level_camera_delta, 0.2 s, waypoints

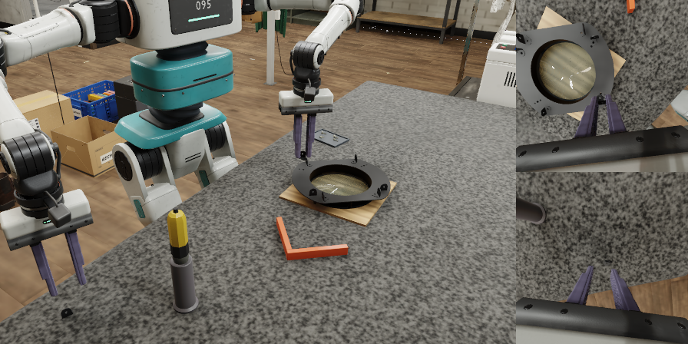R -343 573 615, 0 100 3, -84 2 -55, 38. L 118 551 1080, 0 100 2, -99 1 -14, 17. Base. Camera 1400, 0 49 87, 100 0 0

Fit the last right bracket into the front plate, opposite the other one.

R492505492497498500500 L499499499500500500497 B500500500
